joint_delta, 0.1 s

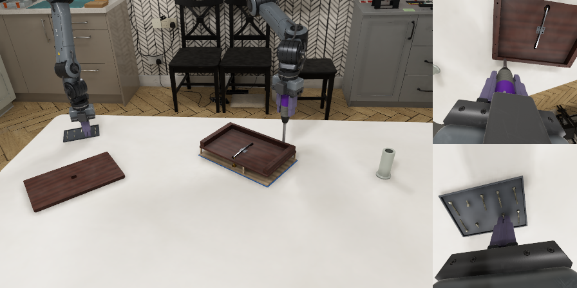R joints -30 38 -28 57 -15 -12 44, 9 -461 15, 0 0 -100, -6 100 0, 2. L joints -4 6 6 86 -42 -80 -21, 379 274 198, -1 0 -100, -83 -55 1, 35. Torso joints 745. Base. Camera 1465 -169 812, -83 15 -54, 20 98 -5

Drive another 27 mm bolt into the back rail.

R499501500502500500501498 L496512483498513515506490
